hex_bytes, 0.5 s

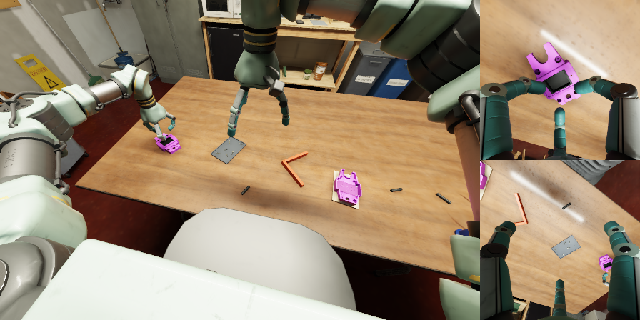R 36 251 349, 0 100 -1, -98 0 22, 142, tips 0 -82 147, 71 41 147, -71 41 147. L -339 483 543, 2 100 3, 66 -4 75, 48, tips 0 32 133, 27 -16 132, -28 -17 132. Base. Camera 549, 0 78 63, 100 0 0

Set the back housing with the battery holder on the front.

8008008008008008000008008008008008008008008008007FE7FD652800800800A87800800800800800800800800800800800800
